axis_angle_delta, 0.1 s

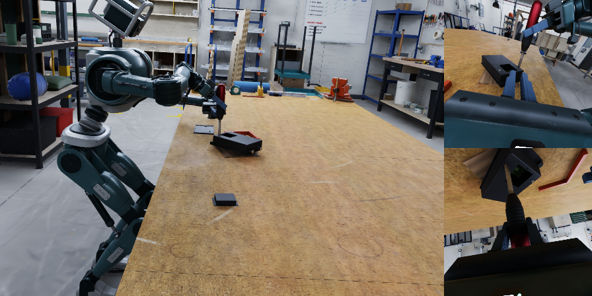R 476 -102 193, 78 13 -61, -17 99 0, 33. L 458 70 116, 15 -99 -4, -99 -15 1, 12. Base. Camera 429 -1713 511, 3 95 -30, 100 -1 6

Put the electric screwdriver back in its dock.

right position: 0.0 0.0 -0.5; rotation: -0.16 0.99 0.00 0.8; gripper: 0.0
left position: 0.0 0.0 0.0
base: 0.0 0.0 0.0
